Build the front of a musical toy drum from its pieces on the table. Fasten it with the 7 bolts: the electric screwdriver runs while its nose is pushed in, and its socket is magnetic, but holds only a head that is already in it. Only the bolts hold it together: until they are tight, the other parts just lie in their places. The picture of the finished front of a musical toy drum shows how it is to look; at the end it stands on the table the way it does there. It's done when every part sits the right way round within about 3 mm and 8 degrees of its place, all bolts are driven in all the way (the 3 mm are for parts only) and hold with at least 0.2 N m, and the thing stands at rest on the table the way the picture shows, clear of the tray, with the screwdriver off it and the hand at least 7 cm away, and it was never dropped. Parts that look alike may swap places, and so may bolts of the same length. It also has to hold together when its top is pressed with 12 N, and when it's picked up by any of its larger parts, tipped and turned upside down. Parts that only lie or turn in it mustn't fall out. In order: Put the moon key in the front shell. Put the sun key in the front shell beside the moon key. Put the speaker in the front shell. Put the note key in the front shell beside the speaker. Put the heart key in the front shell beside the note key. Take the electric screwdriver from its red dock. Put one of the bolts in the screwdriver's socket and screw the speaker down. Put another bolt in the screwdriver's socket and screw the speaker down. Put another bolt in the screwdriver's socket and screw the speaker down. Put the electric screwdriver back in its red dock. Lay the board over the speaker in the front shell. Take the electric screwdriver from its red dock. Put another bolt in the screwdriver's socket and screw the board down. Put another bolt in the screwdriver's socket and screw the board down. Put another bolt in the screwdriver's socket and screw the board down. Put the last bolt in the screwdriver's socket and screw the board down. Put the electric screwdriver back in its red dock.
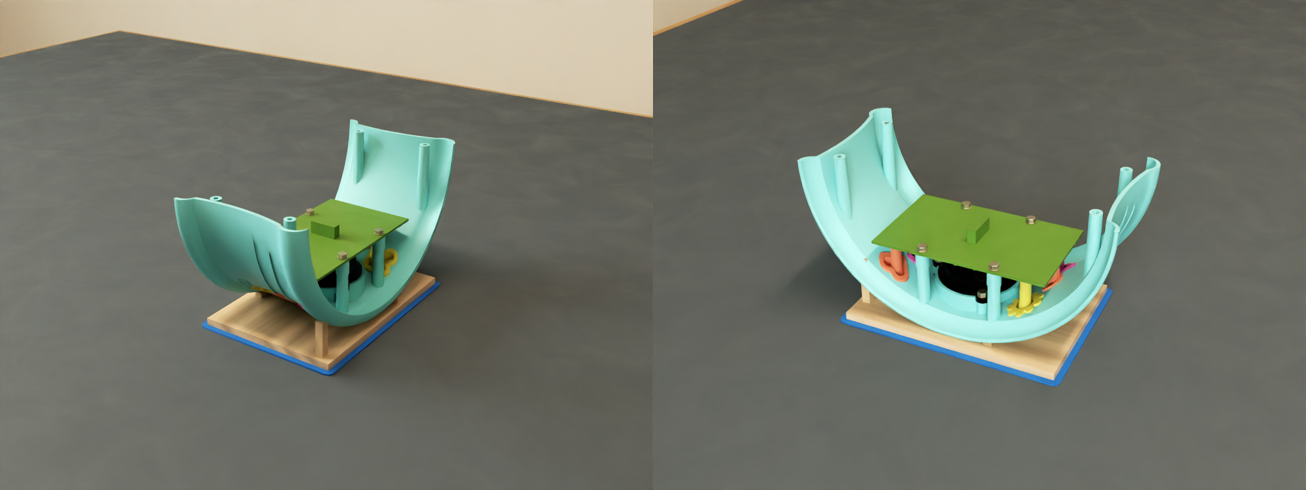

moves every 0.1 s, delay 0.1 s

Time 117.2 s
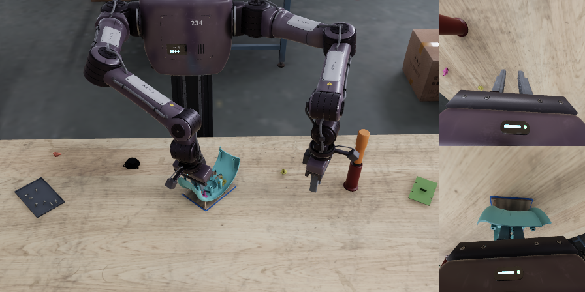C542 R484786519516595525416500555006e418691546 L569771504500600500455500411026e587689575

R498500502
R497500502
L499499501
R500500500
hold
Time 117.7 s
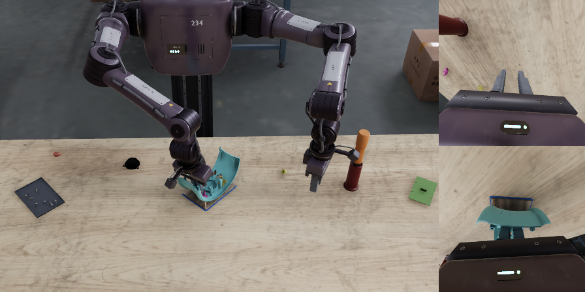C542 R484786520516595526416500555006e418692546 L569771505500600500455500411026e587689575

R500500500
R499500501
R497500503
hold
R499500501
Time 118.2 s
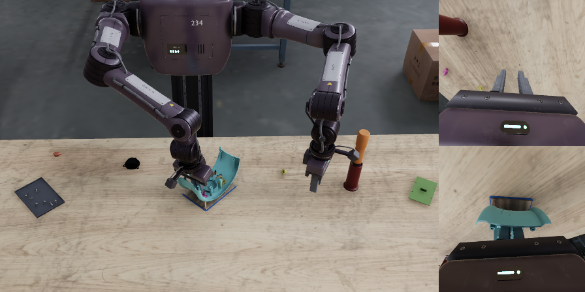C542 R484787520516595525416500555006e417692546 L569771504500600500455501411026e587689575

R500500500
R501500500
R500500501
R498500502
R497500502
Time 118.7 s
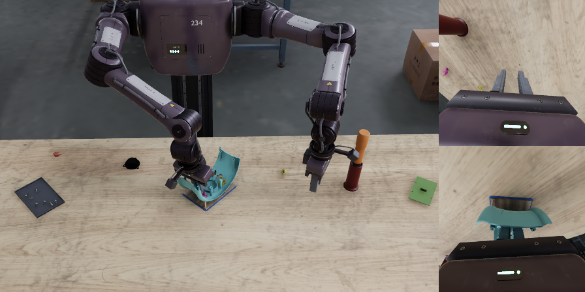C542 R484787520516595525416500555006e418692546 L569771504500600500455500411026e587689575

R498500501
hold
R499501501
hold
R498501501
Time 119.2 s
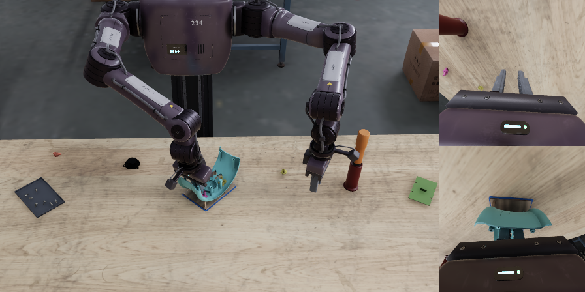C542 R484787520516595525416500555006e418692546 L569771504500600500455500411026e587689575

hold
hold
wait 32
R499500501
R499501501
hold
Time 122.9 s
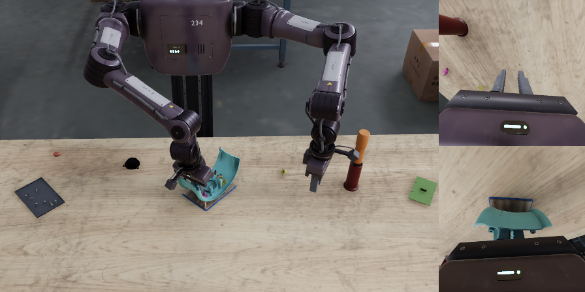C542 R484788520516595525416500555006e418692546 L569771504500600500455500411026e587689575

R499500501500500500514
R498500501500500500506
hold
R499499501
R501497500
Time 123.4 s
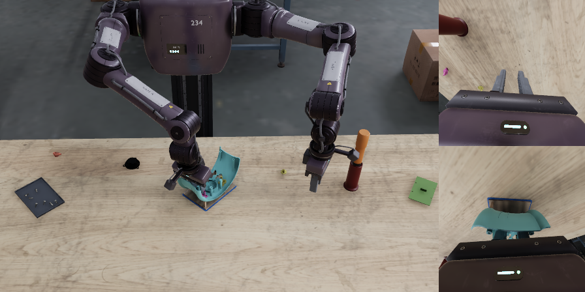C542 R484788520516595526416500555012e418693546 L569771504500600500455500411026e587689575

R500493501
R499487501
R499481501
R500478501
R500477500
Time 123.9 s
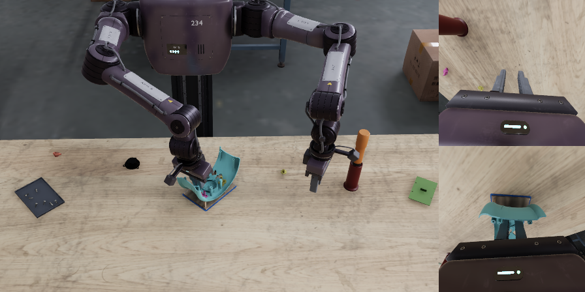C542 R484781519516595525416500555012e417688547 L569771504500600500455501411026e587689575

R500481500
R499486501
R499492502
R499496502
hold
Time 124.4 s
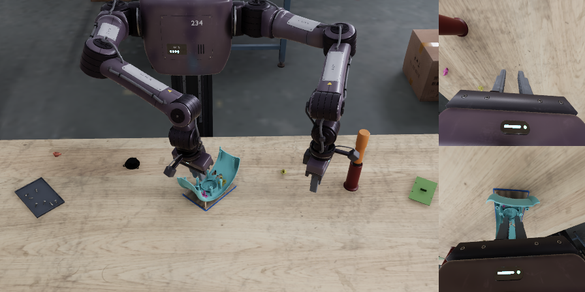C542 R484774519516595525416500555012e416685547 L569771504500600500455501411026e587689575

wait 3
R499498501 L499497501
R499493501e504493500 L499493501
R499487501 L499487501e498488497
R499482502 L499482502e498483497
R499479502 L499478502e497479497
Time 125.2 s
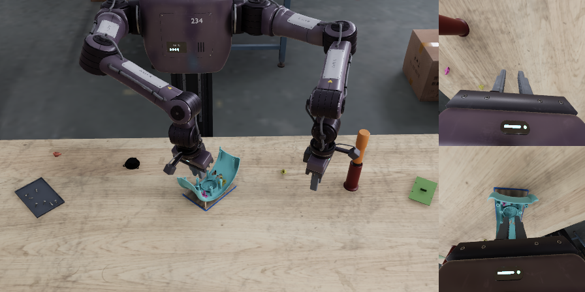C542 R484770519516595525416500555012e416679547 L569767504500600500455500411026e587684575

R499474502e503477500 L499474502e497475497
R498469501e503471500 L499469501e497471497
R498466501e504467499 L499466501e498467496
R499466502e504466498 L499465502e498466496
R499465502e504466498 L499464501e498465496
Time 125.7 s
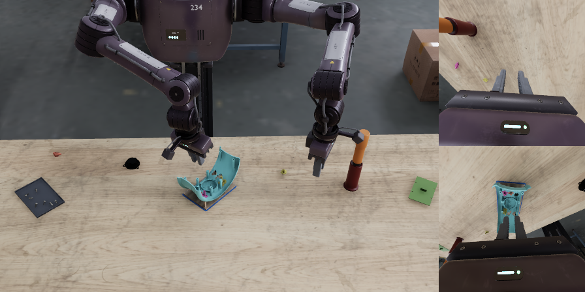C542 R484754519516595525416500555012e416663548 L569751504500600500455500411026e587667575

R499464501e504466497 L499464501e499465495
R499465501e504466495 L499465501e499466494
R499468502e504468494 L498467501e500468494
R498471501e504471493 L498471501e501471493
R499475501e504475492 L499475502e502475493
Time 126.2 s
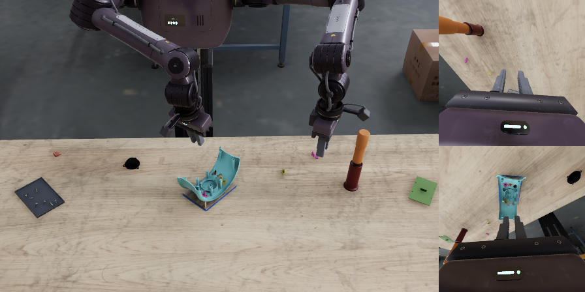C542 R484736519516595525416500555012e416645549 L569732504500600500455500411026e586649576

R499480502e504479492 L499479501e502479493
R499485502e504485492 L499485501e502485493
R499491501e504491492 L499490502e502490493
Re504496493
L499499501e500500495
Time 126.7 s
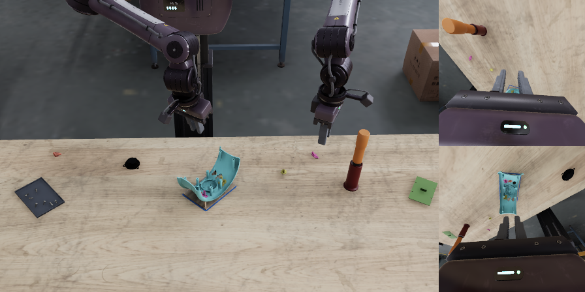C542 R484728519516595525416500555012e416638548 L569724505500600501455501411026e586641575

Re503501497
hold
R498499502
hold
hold
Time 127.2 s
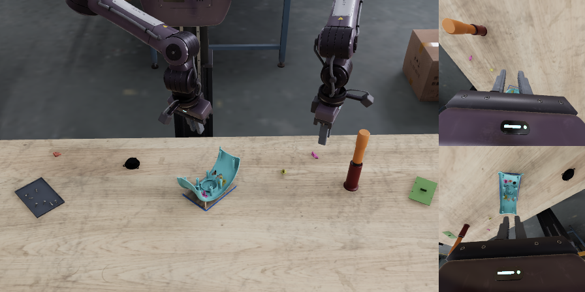C542 R484728519516595525416500555012e416638547 L570725504500600501455501411026e587642575

hold
hold
hold
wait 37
R495503504499499500500 L498501503500498500500
R491508507498498500503 L497505505500494500503
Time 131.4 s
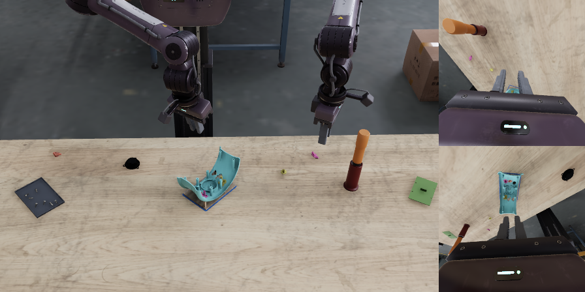C542 R484728520516596525416500554012e415638547 L569725505500600500456501410026e587642575

R485514511498498501500 L495513509501488499500e498500497
R480518514498497501506 L494520513502482498496e497498496
R475525517497496501500 L492528518503474498500e497500496
R471530519496495501509 L491534522503468498491
R470531520496495501500 L489538524503465498500e499515498
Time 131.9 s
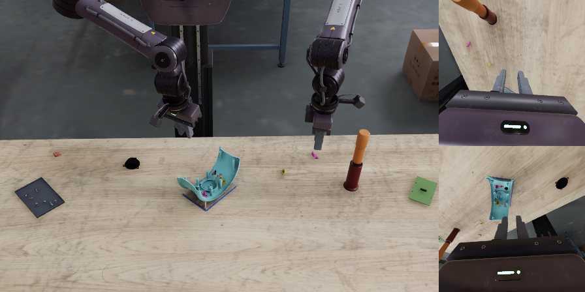C542 R472740527513597521413501548021e404642548 L566738512502600505495505400020e587643575

R469531520496495502503 L488540526503463498500
R468531521496495502500 L488538526503462498500
R468531520495495501504 L489536525503462497497
R468532522495495501500e481510506 L489538525503462496507
R467531523496495502503 L488539525503462495500
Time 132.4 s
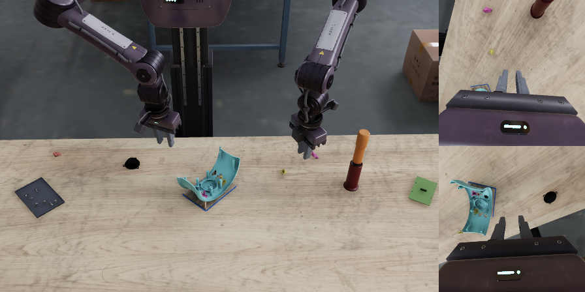C542 R456758538508599514408502540028e391649551 L561760525501599513562509422017e587653575

R468531522496495502500 L487539526503462494500
R469532523496495502503e479522510 L488539527504463494500
R470531522495495501500e475527514 L490534522503466495500
R469532523495495501503e475528517 L491530520503469495503
R470530522496495502500 L491524516502475495500
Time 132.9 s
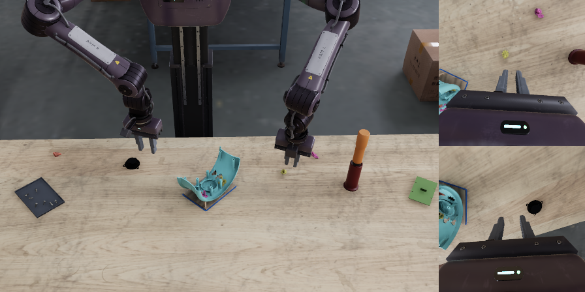C542 R439776550504600506405502530037e379660558 L555780538501598520598503478020e584666574

R470528521496495502500e480520518 L492521513501481496494
R475522516496496501500 L495515510501487498500
R480517513497497501503e485513516 L497509506501492499500
R486513509 L498504503500496500504
R489511507499499500500 L499501502500498500515
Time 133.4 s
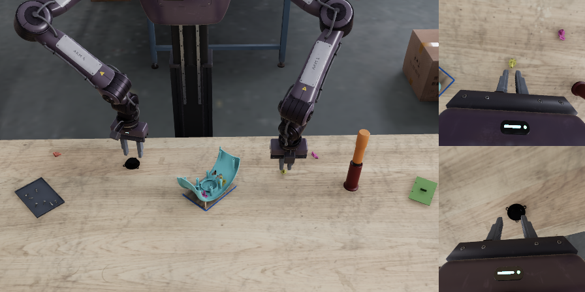C542 R427787558501600501403501524040e371667565 L553787542500597523600499500014e582670574

R495506504 L500500501
R498502502499500500500
hold
L500499501500500500489
hold
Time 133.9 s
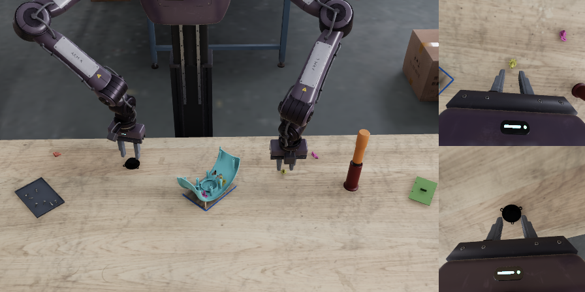C542 R425789559501600500403501523040e369668567 L553788542500597523600499502030e582671574

R500499501
hold
hold
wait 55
L500499501499502500500
L499499501500506502500
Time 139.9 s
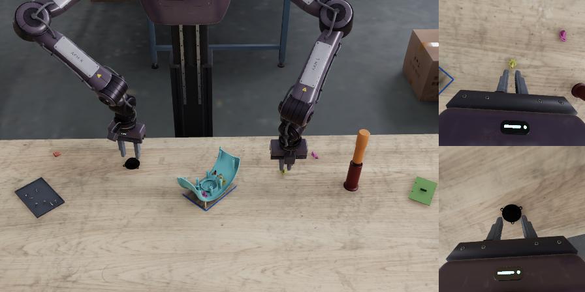C542 R425789559501600500403501523040e369668567 L553788542500597522600500500014e582671574

L499499502501512504500
L498499501501522507500
L498500501501529509500
L498501501501529508500
L498500501501525507500
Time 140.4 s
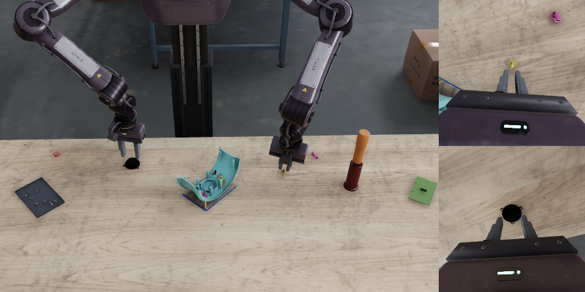C542 R425789559501600500403501523040e369668567 L552788542498597525591512460014e581670572

L499500501500518506500
L500500501500511503500
hold
hold
L499499501500500500500
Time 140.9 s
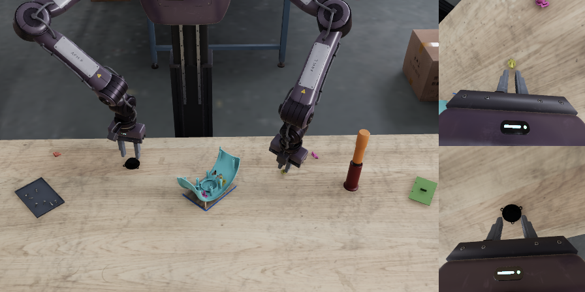C542 R425789559501600500403501523040e369668567 L552788542497596526581518444014e580669571

hold
hold
L500499501
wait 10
L499500501
L499504502
L499509503
L499512504
L499512504
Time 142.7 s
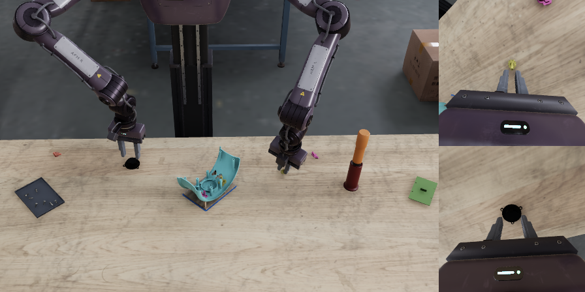C542 R425789559501600500403501523040e369668567 L552791543497596526581518444014e579671571

L500508503
L501503502
L500501501
L499500502
hold
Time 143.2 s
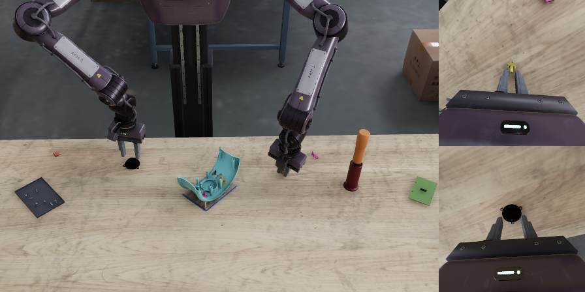C542 R425789559501600500403501523040e369668567 L552795544497596526581518444014e578673571

hold
hold
L500500501500500500486
hold
hold
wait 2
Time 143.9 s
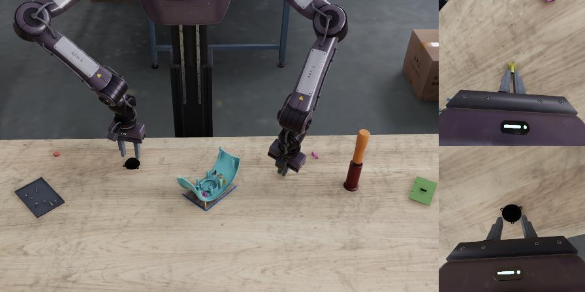C542 R425789559501600500403501523040e369668567 L552795544497596526581518444006e578673571

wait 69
L499498501
L499493500
L498485500e504490498
L493475498498501501500
L486466496496502502500
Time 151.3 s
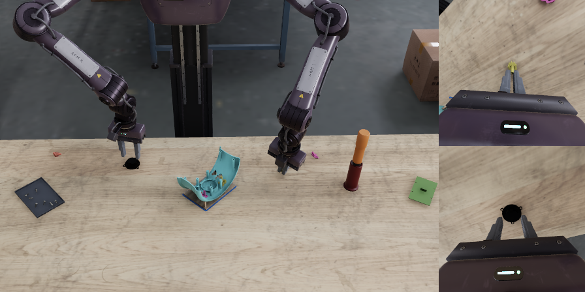C542 R425789559501600500403501523040e369669567 L551790543497597526581517444006e581669572

L478461494494503503500
L472460493493504504500
L467462491493504505500
L463466490492504505500e500487497
L458473487491505504500
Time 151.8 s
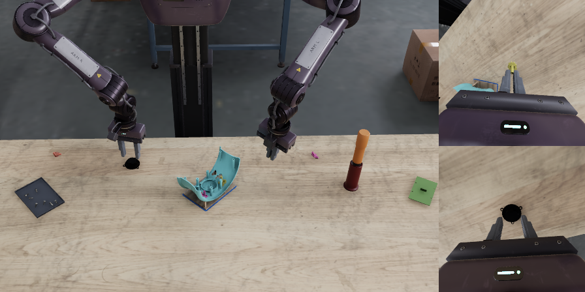C542 R425789559501600500403501523040e369669567 L536770539491599514576516437006e586660574

L455481485491505504500
L453490485492505504500
L451495485492504504500
L450498485491504504500e477506480
L449501486491504504500
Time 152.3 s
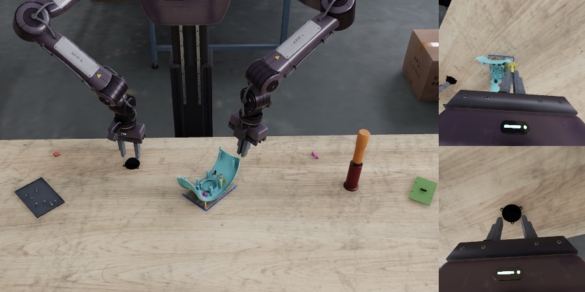C542 R425789559501600500403501523040e369669567 L511763530485599499569510428006e577662566

L450505488491505504500
L452510489491505504500
L455515489491504503500e469515486
L460519489492503503500
L472522492494503502500
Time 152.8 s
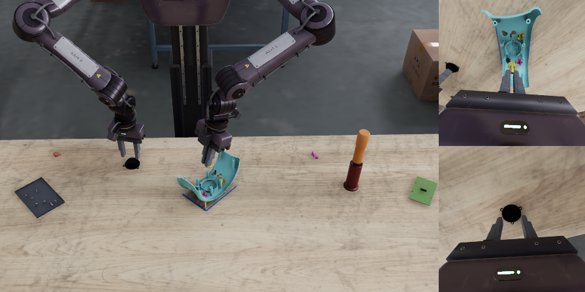C542 R425789559501600500403501523040e369668567 L484768523478596485562502422006e561669558

L485523495496502501500
L495517498
L500511501
L502505501
hold
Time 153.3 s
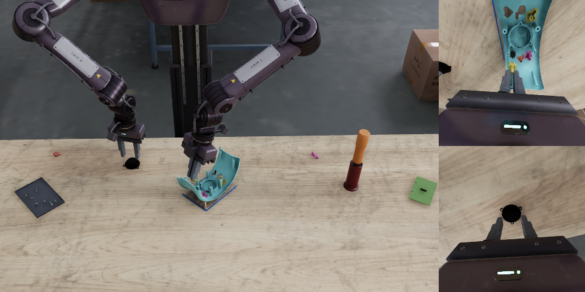C542 R425789559501600500403501523040e369668567 L478777521476595481561499420006e557674558

hold
hold
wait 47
L501501502
L502504503
L502508503
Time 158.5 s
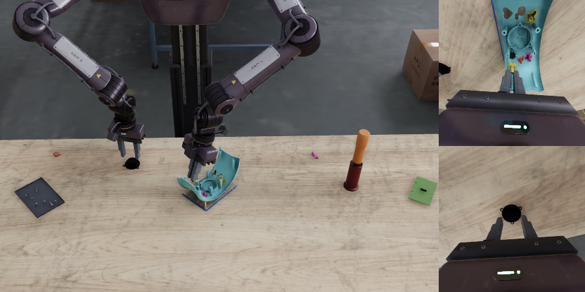C542 R425789559501600500403501523040e369668567 L478778521476595481561499420006e557675558

L502512503e496504499
L502512502
L501508501
L500504501
hold
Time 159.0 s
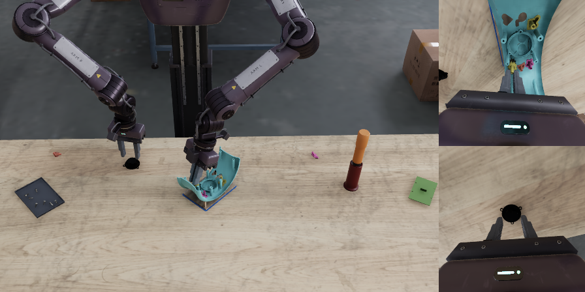C542 R425789559501600500403501523040e369669567 L479784522476595481561499420006e555677558

hold
hold
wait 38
L501500501498500502500
L501501501496500505500
L501502502494500506500
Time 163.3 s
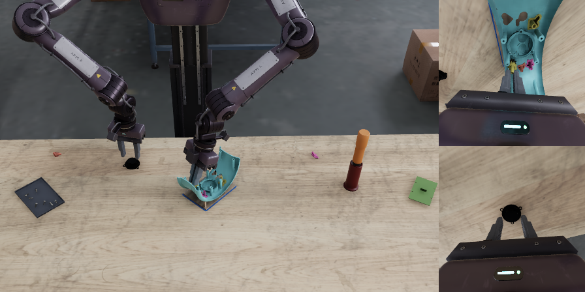C542 R425789559501600500403501523040e369669567 L479784522474594479561499420006e558678559

L502502502493500506500
L503502501495500505500
L502502500
L502502500499500501500
L500500501
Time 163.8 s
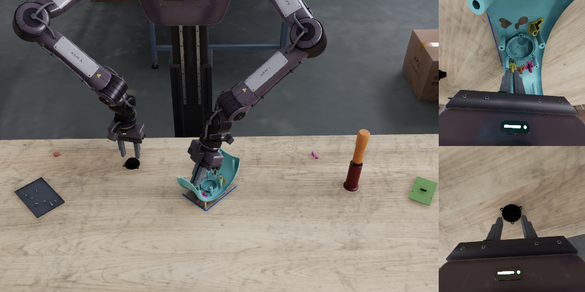C542 R425789559501600500403501523040e369669567 L480786522467590472561498421006e562679562

L499500502
L498501503
hold
L501500501
hold
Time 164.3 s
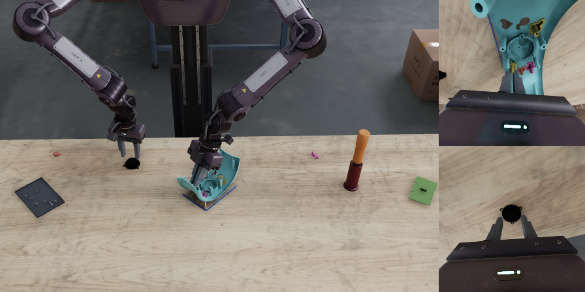C542 R425789559501600500403501523040e369669567 L479786523467590471561497421006e562679562

L502499500
L501499501
L500500502
L500500502501500499500
L500500501502500498500
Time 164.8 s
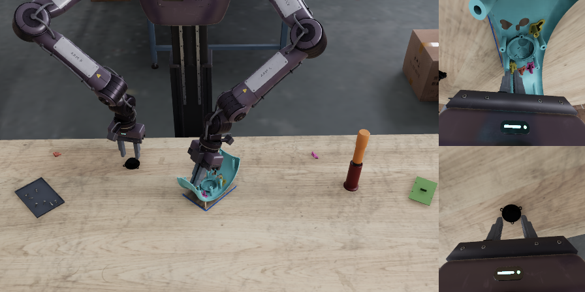C542 R425789559501600500403501523040e369669567 L480786523467590471561497421006e562680562

L501500500503500497500
L501500499504500496500
L501501499504500496500
L500501499504500496500
L499501500504500496500
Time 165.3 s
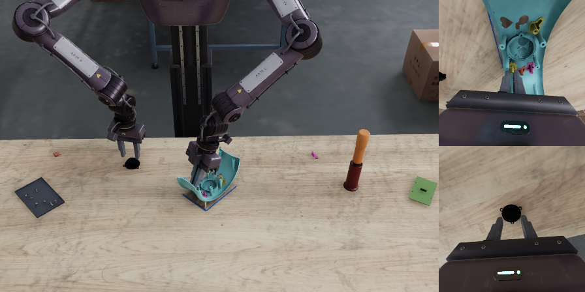C542 R425789559501600500403501523040e369669567 L479787522472593478560499420006e557679560

L500501500
L500500500501500499500
hold
hold
hold
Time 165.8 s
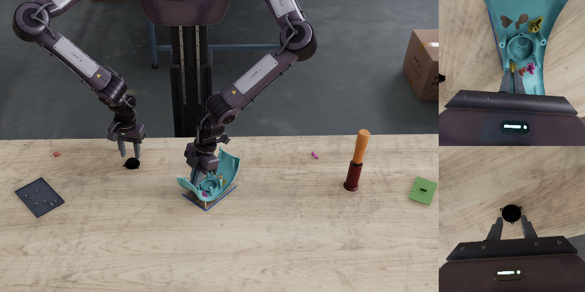C542 R425789559501600500403501523040e369669567 L479787522475595482560500420006e555679559

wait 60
R501502501
R501507500
R502511500
R502512501500499500500
R502510501e503511503
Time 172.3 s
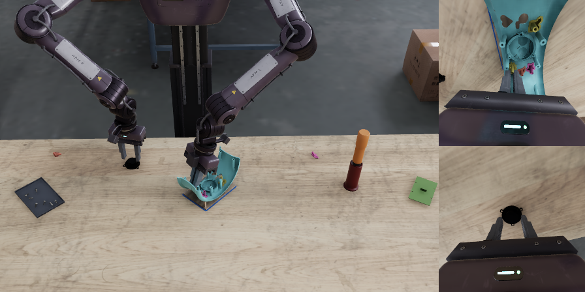C542 R426793558501600500403501523040e371671566 L479787522475595481560500420006e555679559

R501506501
Re499506504
R500500500
hold
hold
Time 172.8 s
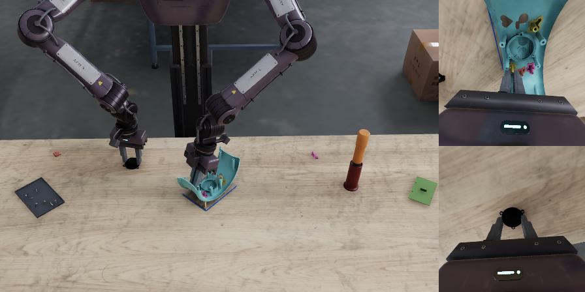C542 R426796558501600500403501522040e370674568 L479787522475595481560500420006e555679559

R500499501500500500460
hold
hold
hold
hold
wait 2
